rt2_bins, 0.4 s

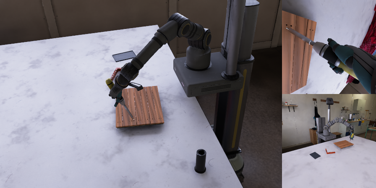R 529 186 909, -12 -74 -67, 86 26 -45, 0, tips 55 81 66, 17 29 69, 4 23 56. Base. Camera 575 1418 1802, -10 -80 -59, -98 18 -6

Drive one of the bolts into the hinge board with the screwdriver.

0 128 128 127 128 128 128 255 128 128 128 128 128 128 128 128 128 128 128 128
